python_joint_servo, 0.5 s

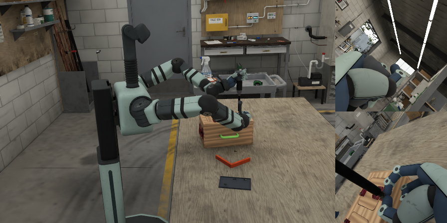R joints 109 35 33 83 -34 -18 28, 604 -68 237, -15 98 -10, 94 11 -31, 0, tips 15 34 90, 21 43 91, 5 38 53, -8 36 47. L joints 115 3 57 86 -18 73 18, 637 -104 466, 63 -72 30, -68 -69 -24, 0, tips 33 -54 86, 17 -30 64, 5 -28 61, -8 -26 56. Torso joints 691. Base. Camera -135 -1635 892, 20 92 -34, 97 -23 -5
right.servo_j([1.907, 0.605, 0.572, 1.452, -0.592, -0.312, 0.490])
right.gripper.move(0.000)
right.move_thumb(0.015, 0.034, 0.090)
right.move_index(0.021, 0.043, 0.091)
right.move_middle(0.005, 0.038, 0.053)
right.move_ring(-0.008, 0.036, 0.047)
left.servo_j([2.009, 0.059, 1.001, 1.495, -0.322, 1.276, 0.308])
left.gripper.move(0.000)
left.move_thumb(0.033, -0.054, 0.086)
left.move_index(0.017, -0.030, 0.064)
left.move_middle(0.005, -0.028, 0.061)
left.move_ring(-0.008, -0.026, 0.056)
torso.move(0.691)
base.move(0.000, 0.000, 0.000)

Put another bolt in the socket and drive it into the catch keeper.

right.servo_j([1.935, 0.585, 0.558, 1.425, -0.552, -0.379, 0.524])
right.move_thumb(0.018, 0.041, 0.085)
right.move_index(0.017, 0.037, 0.086)
right.move_middle(0.005, 0.037, 0.053)
right.move_ring(-0.008, 0.036, 0.048)
left.servo_j([2.008, 0.063, 1.009, 1.498, -0.315, 1.273, 0.303])
left.move_thumb(0.028, -0.064, 0.080)
left.move_index(0.017, -0.037, 0.043)
left.move_middle(0.005, -0.038, 0.045)
left.move_ring(-0.007, -0.037, 0.042)
